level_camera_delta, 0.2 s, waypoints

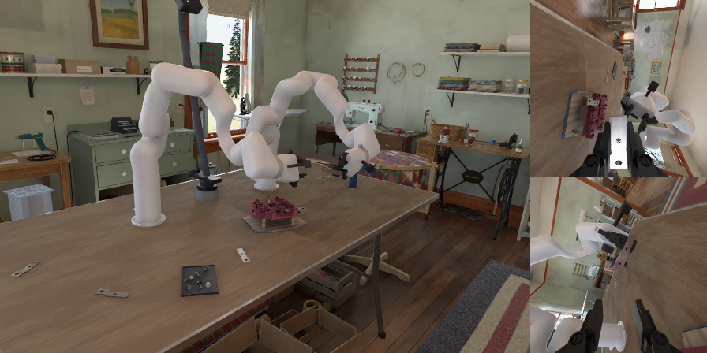R 146 371 1411, 65 20 73, 15 91 -38, 40. L 308 388 1477, -67 21 -71, -12 -98 -18, 19. Camera 1345, 1 28 96, 100 -3 0

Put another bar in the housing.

R527507520545506516500 L454494472479501513491
